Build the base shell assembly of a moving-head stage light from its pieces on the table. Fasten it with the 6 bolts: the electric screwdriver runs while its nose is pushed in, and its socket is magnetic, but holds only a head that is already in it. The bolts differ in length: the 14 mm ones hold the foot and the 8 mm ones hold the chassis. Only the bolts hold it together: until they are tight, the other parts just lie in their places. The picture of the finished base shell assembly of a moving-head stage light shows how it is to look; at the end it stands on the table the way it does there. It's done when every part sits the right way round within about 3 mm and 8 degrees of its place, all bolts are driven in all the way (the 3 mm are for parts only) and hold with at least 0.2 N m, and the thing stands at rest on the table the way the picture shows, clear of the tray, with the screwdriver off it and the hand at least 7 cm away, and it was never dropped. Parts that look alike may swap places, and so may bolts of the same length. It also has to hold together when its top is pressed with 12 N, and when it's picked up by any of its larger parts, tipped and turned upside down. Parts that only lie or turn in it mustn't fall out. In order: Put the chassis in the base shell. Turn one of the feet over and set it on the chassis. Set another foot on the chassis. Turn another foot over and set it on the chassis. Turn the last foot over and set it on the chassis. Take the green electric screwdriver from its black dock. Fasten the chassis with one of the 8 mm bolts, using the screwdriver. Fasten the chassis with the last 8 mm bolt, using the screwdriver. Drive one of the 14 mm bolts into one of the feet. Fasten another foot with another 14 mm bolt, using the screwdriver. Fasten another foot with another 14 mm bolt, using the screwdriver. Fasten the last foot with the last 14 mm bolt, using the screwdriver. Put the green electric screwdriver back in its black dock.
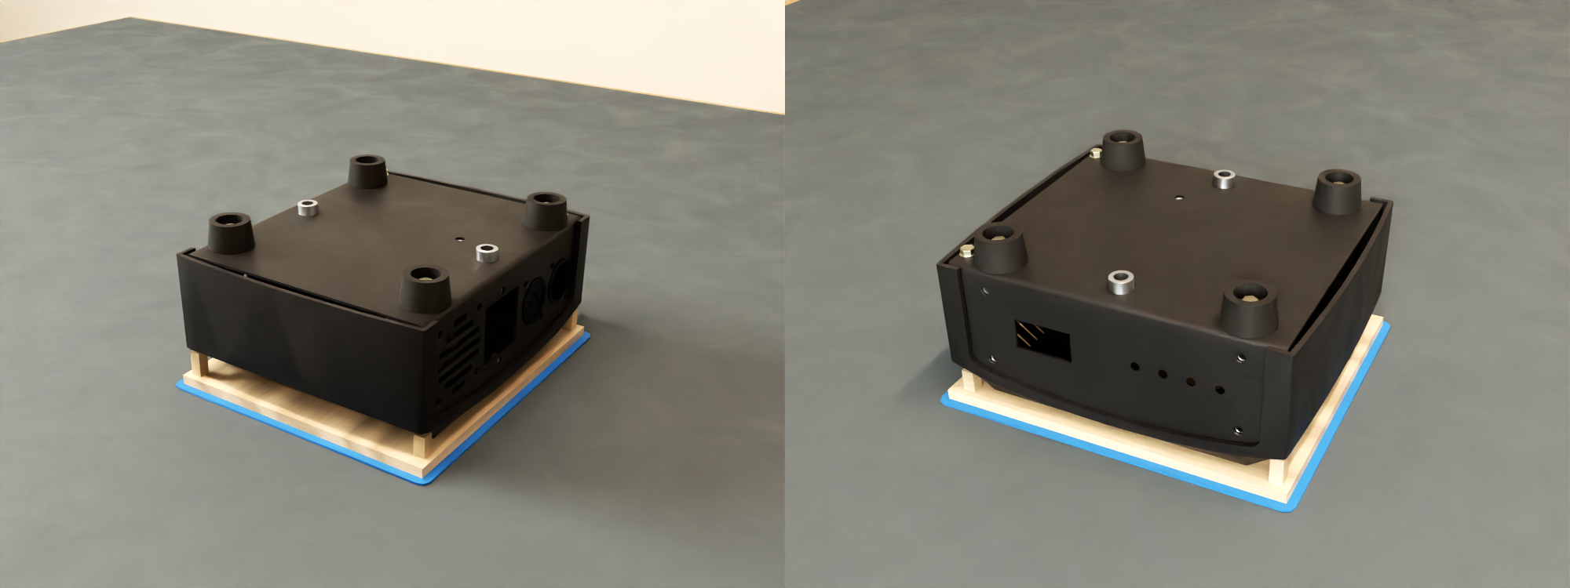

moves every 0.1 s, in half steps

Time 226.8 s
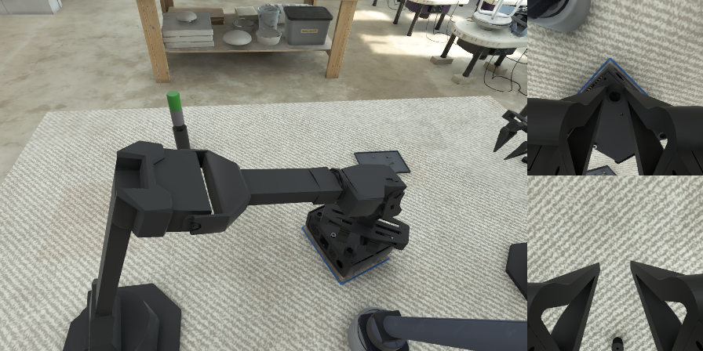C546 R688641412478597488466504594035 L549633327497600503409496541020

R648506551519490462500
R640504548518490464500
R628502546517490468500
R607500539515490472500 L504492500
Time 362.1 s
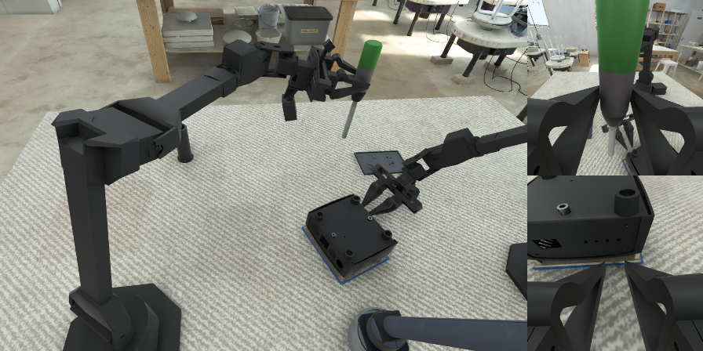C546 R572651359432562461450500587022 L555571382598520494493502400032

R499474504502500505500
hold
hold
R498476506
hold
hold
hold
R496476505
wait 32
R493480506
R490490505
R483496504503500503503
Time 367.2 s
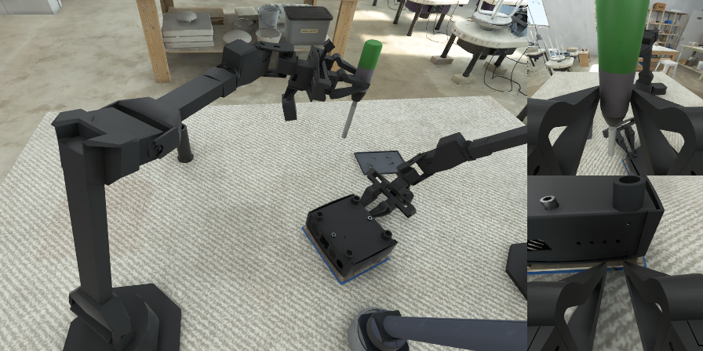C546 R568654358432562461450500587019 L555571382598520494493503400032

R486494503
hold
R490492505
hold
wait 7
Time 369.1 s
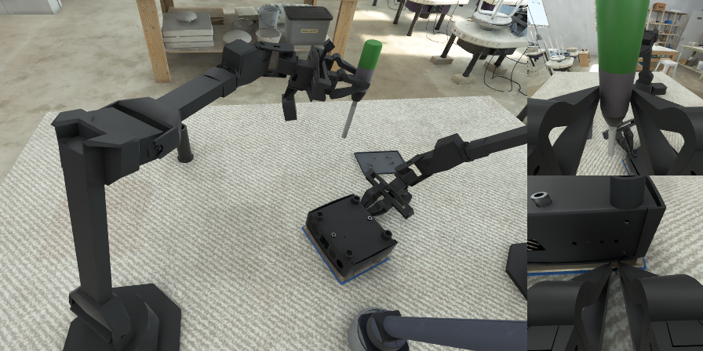C546 R568655358432562461450499587007 L555571382598520494493503400032

R492490503501500503497
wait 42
R493488502
R497482503503500503500
R499474504502500505500
R502470505
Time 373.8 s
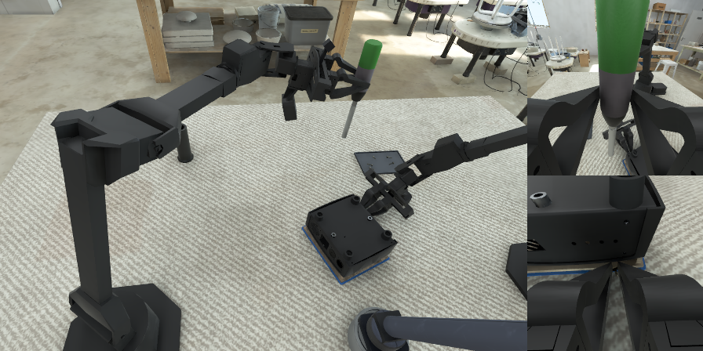C546 R568655358432562461450499587006 L555571382598520494493503400032

R505468508
R508462512
R513458516
R513450527504500506500
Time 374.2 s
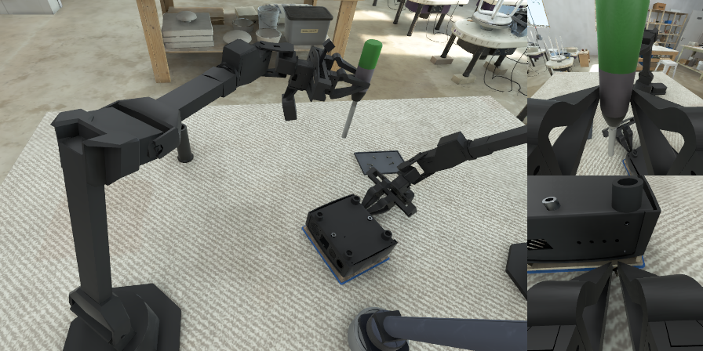C546 R569653359432562461450500587006 L555571382598520494493503400032

R514444542
R517452560
R519464583502502505500
R528470603
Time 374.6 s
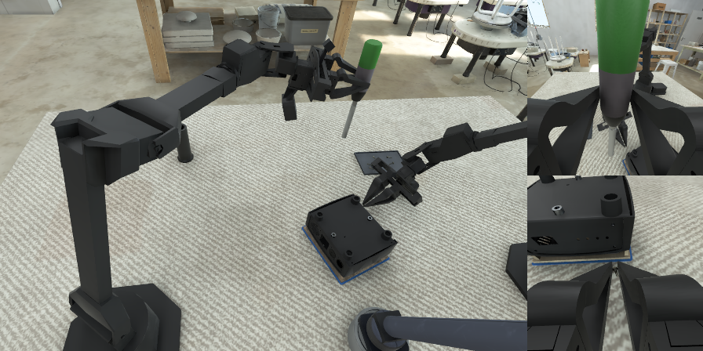C546 R573650364432561460450500586006 L555571382598520494493503400032

R536480617500502504500
R546486625
R554488626
R562490623502500501500
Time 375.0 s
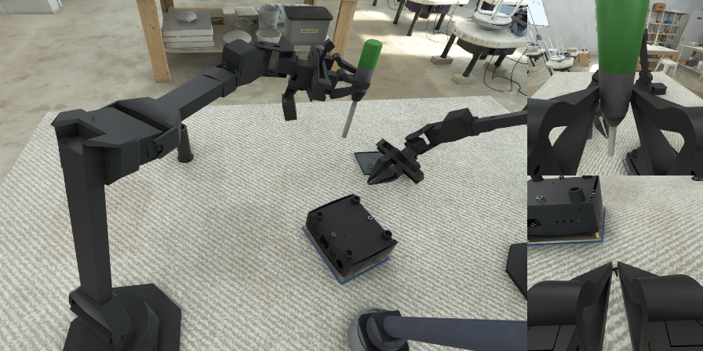C546 R580648384431560461451500587006 L555571382598520494493503400032

R568492617501500498500
R574494608
R573496599501502496500
R561502580
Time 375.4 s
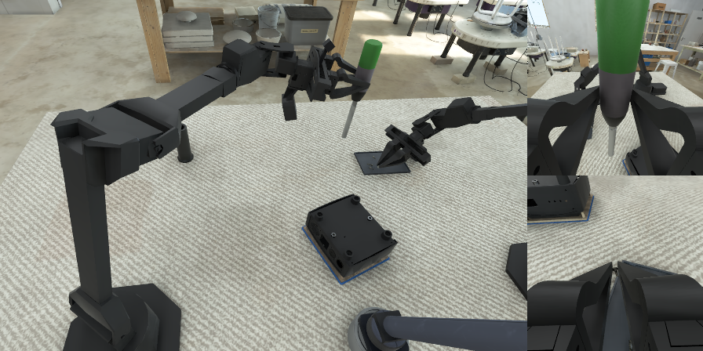C546 R592649401432561461451501587006 L555571382598520494493503400032

R547506561
R525510540504500500500
R510512525
R501510515
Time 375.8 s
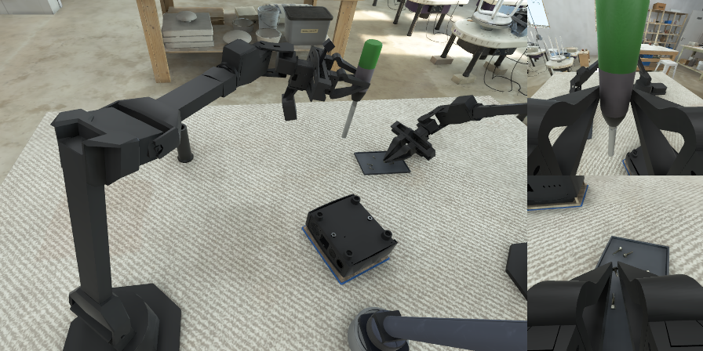C546 R598652408432563461452502588006 L555571382598520494493503400032

R498508512504500501500
R498502510
R496498509
hold
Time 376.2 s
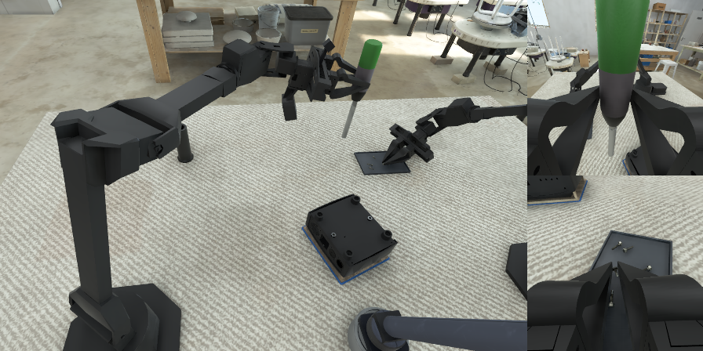C546 R598654408433563461451502587006 L555571382598520494493503400032

hold
R496492509
hold
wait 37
R496490509503500503506
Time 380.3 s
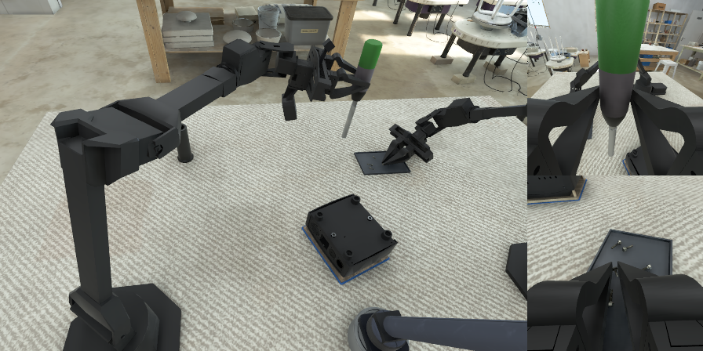C546 R598654408433563461452502587006 L555571382598520494493503400032

hold
hold
hold
hold
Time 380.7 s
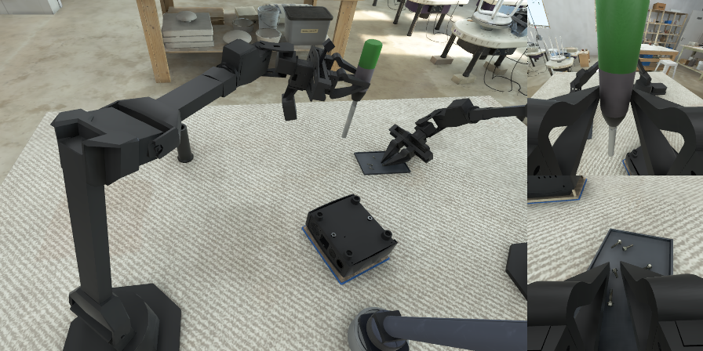C546 R598655408433563461451502587012 L555571382598520494493503400032

hold
R496486509
R496474509505500504504
R498458512507500503500
R498446512509500504500
R497436514509500504504
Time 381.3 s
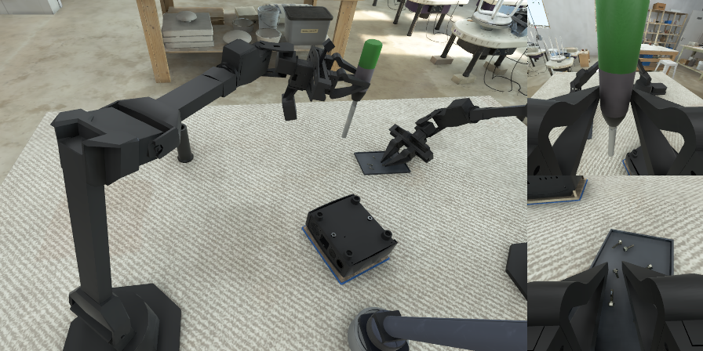C546 R599654408433563461451503587016 L555571382598520494493503400032

R497428514
R497428514
R495430513
R495436513
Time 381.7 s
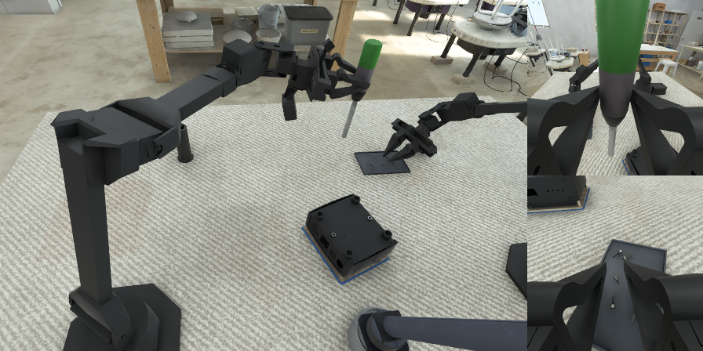C546 R598648408433563461451502587020 L555571382598520494493503400032

R496446511
R496454511509500504505
hold
hold
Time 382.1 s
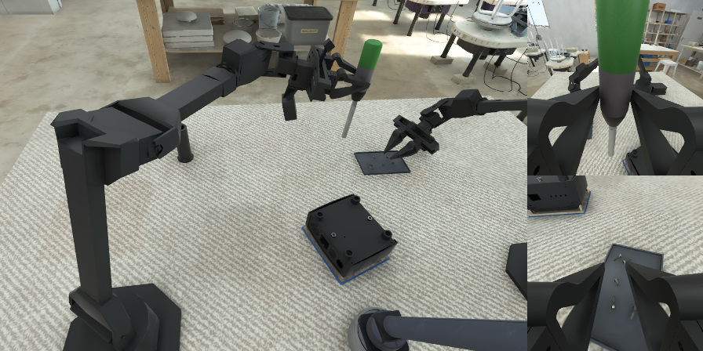C546 R599646408433563461451502587025 L555571382598520494493503400032

R496464511509500505497
hold
hold
hold
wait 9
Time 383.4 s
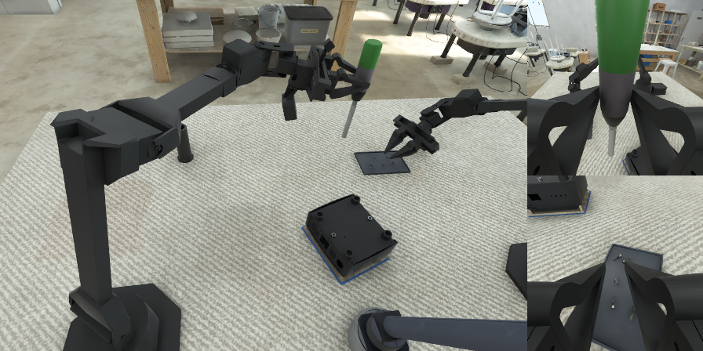C546 R599646408433563461451502587022 L555571382598520494493503400032

hold
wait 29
R496472509507498503500 L502464494
R495484507508492501500 L511470498
R495492509513480499500 L529476498
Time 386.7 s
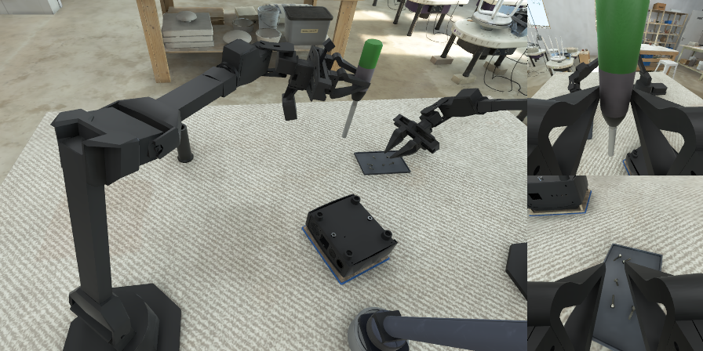C546 R599646409433564461450501587022 L555571382598520494493503400032

R491494512520468497500 L546482497
R489498511526458493500 L564484490
R489494513533450492500 L578482487
R490492515538444491500 L583480485
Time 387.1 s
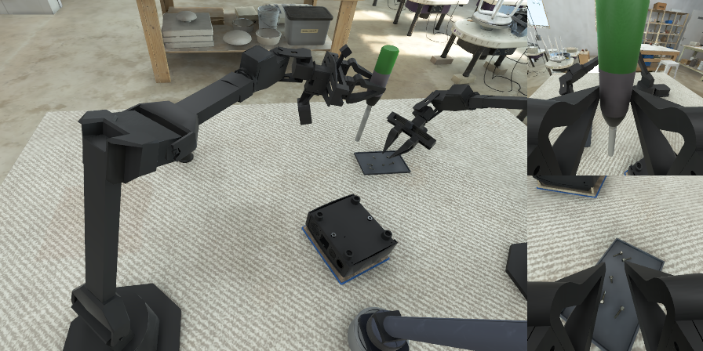C546 R598647410446572456431492572022 L565574381598520494493503400032

R489492517539442489500 L579480486
R491492518539442489500 L565478489
R491490518539442489500 L546474492
R491490518539442489500 L527470498
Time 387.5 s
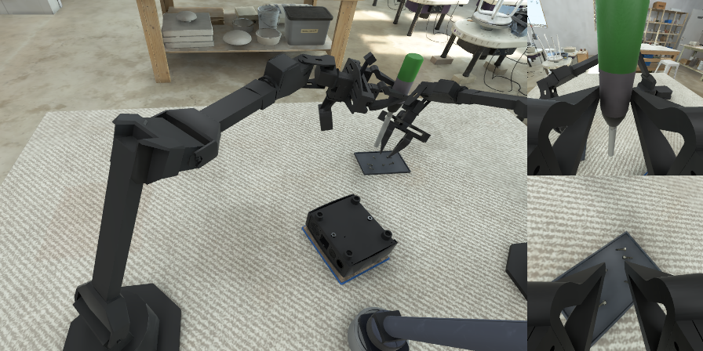C546 R597647412466584458411485543022 L575576380598520493493503400032

R491490518539442489500 L513466499
R490482520543444489500
R486466525547444490500
R486460525548444493500
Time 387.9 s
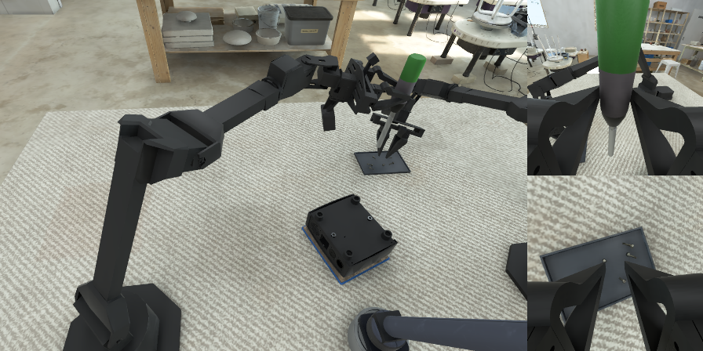C546 R597648414484593468401487509022 L576576380598520494493503400032

R486458525548442493500
R487458523546442492500
R488460521546444492500
R486464518543446493500
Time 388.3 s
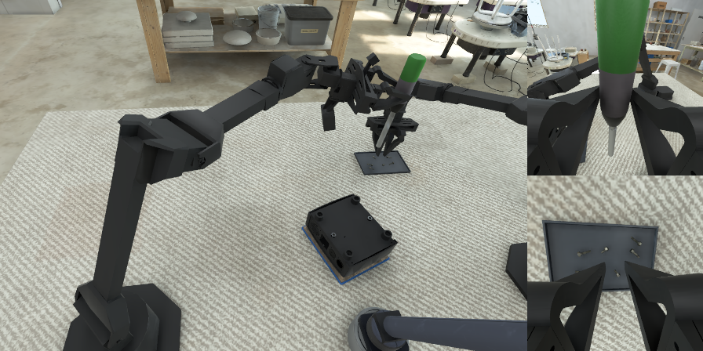C546 R596648416498599485403495475022 L576576380598520494493503400032

R487464516541450494500
R489464517534458494500
R490462513527470498500
R491462512520480499500
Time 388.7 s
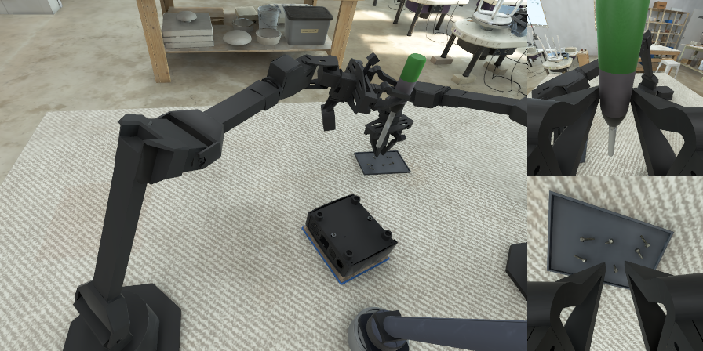C546 R595648418505600500412505453022 L576576380598520494493503400032

hold
R493462508511496504500
hold
R493462506
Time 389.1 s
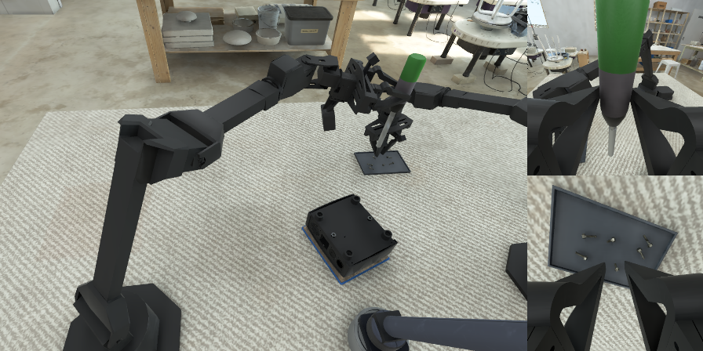C546 R595648418506600502413507451022 L576576380598520494493503400032

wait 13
R493468506507500505497
R495486502503500503500
R496502500502502501490
R496512500502504501494
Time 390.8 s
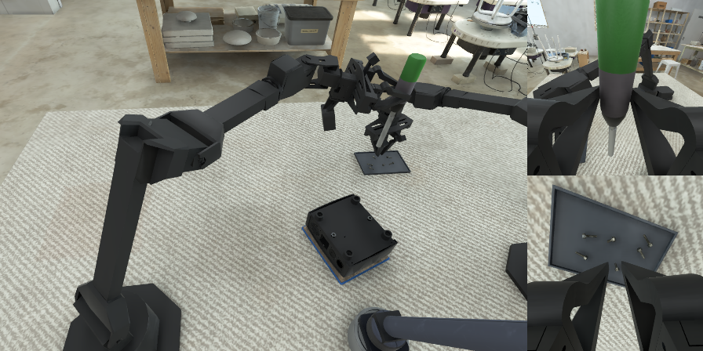C546 R595648418506600503413507451012 L576576380598520494493503400032

R496520499
R496520500
R496516500501502503497
R496512500
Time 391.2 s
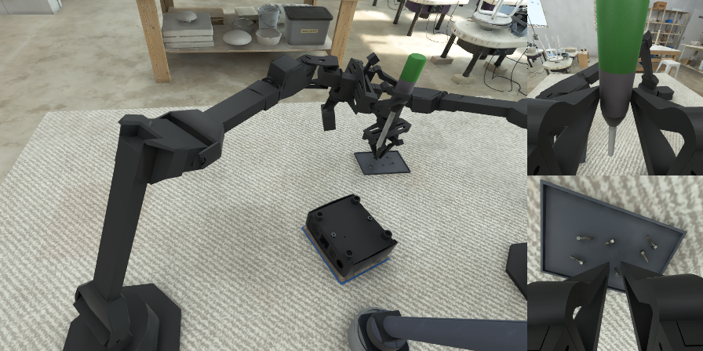C546 R595652418506600503412507453010 L576576380598520494493503400032

R496508500
R497504501
R497500501502500501500
R497500501
R497500501502500501490
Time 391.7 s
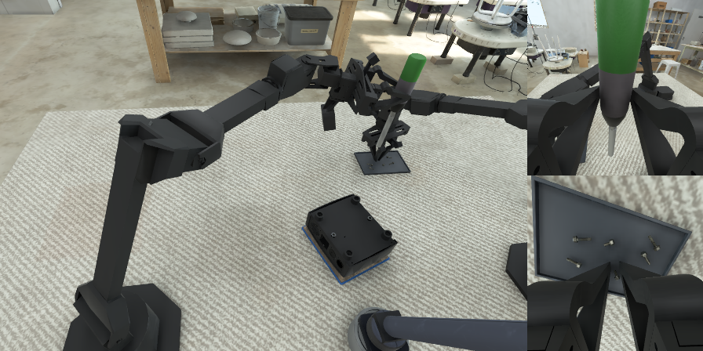C546 R595653418506600502412507453010 L576576380598520494493503400032

hold
hold
hold
hold
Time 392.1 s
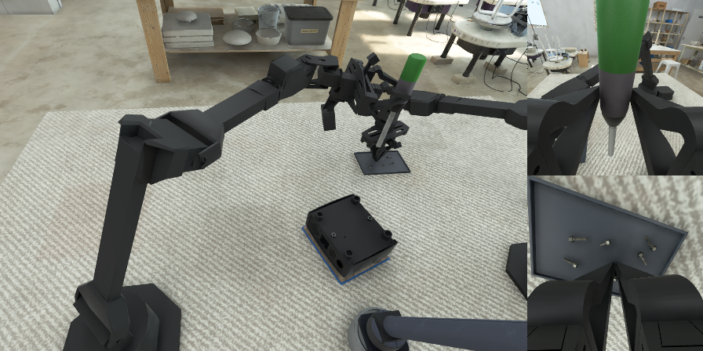C546 R594653418506600503412506452002 L576576380598520494493503400032

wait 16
R502488505502502501500 L500466496
R498464510505502504500 L501472498
R496444511506504507500 L501476498
R496430511505510508500 L501480498502498494500
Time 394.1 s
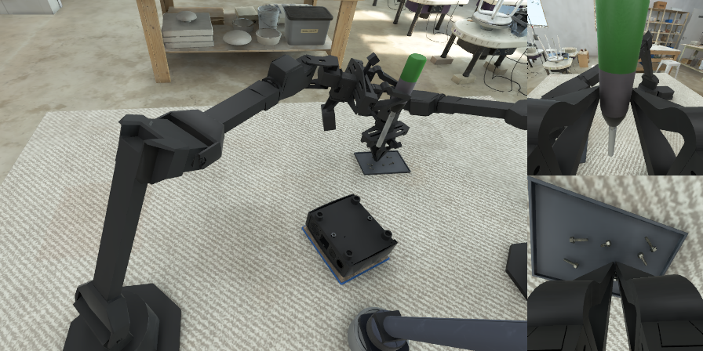C546 R594653417506600502412507453002 L576576380598520494493504400032

R492420510504520512500 L500480496
R487418506501536513500 L500482496
R484426498497552514500 L498478493501500496500
R481440488490566515500
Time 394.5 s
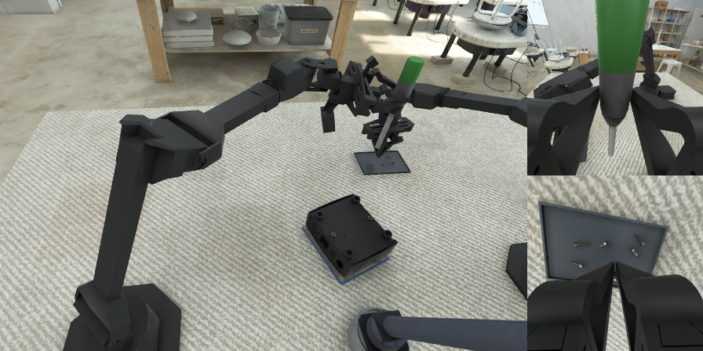C546 R594648417504600498405503469002 L576578381598520495494504400032

R478452481486574514500
R476462478482578512500
R473466475479578509500
R472466474477578508500
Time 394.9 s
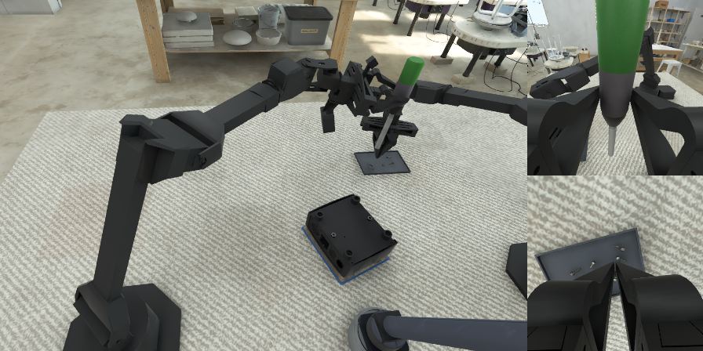C546 R591646412497599487401499512002 L576578381598520495494503400032

R472464474474578505500
R473464475473578502500
R473464475470576499500
R476468473468574498500
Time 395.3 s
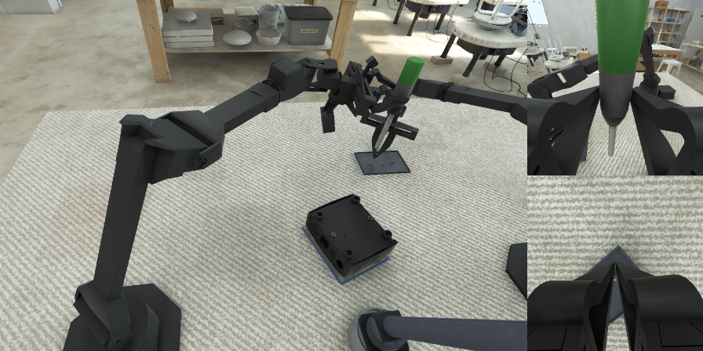C546 R587642407489596475417505555002 L576578381598520495494503400032

R477470472465572495500
R477472472464572493500
R477474470461570489500
R480476469460568487500
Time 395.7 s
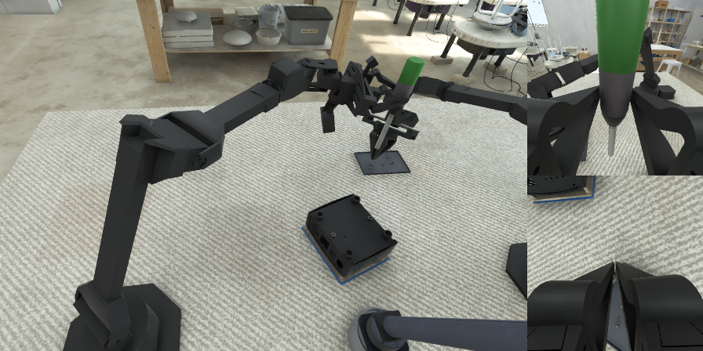C546 R584640401481590462447524582002 L576578381598520495494503400032

R480476469457566483500
R483474467456566481500
R483474467455564478500
R482470469453560477500
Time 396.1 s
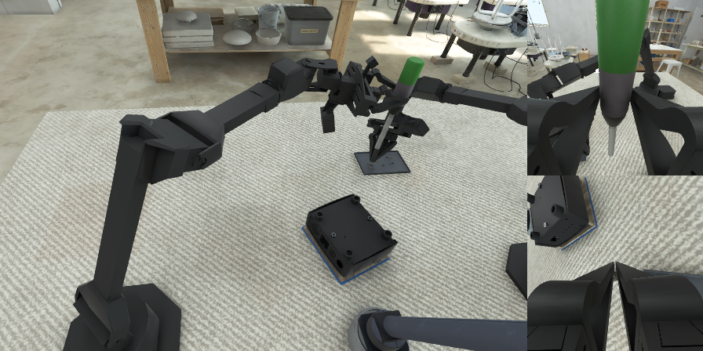C546 R581638395474582449486549586002 L576578381598520495494503400032

R484472470452558475500
R485470473450556474500
R483466476451554472500
R485464477451552472500
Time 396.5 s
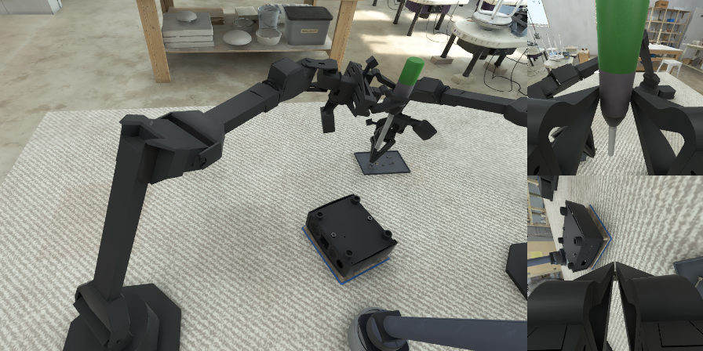C546 R579635391469572438518568571002 L576578381598521495494503400032

R485462479450550470500
R486460480448548469500
R488462480447544466500
R490462481445542466500
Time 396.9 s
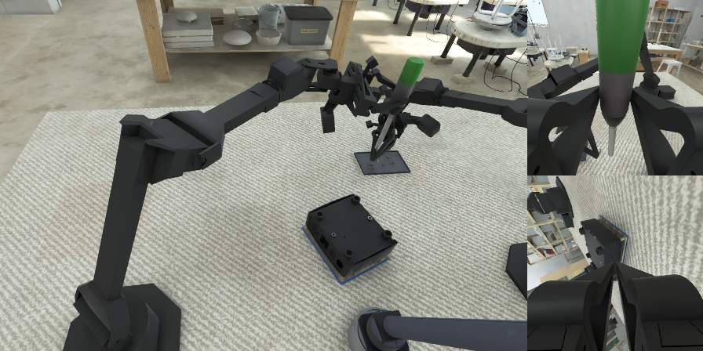C546 R577630387462558428553577534002 L576578381598521495494503400032

R491464484444540463500
R493466484442536462500
R494468487441534460500
R494470487441530460500
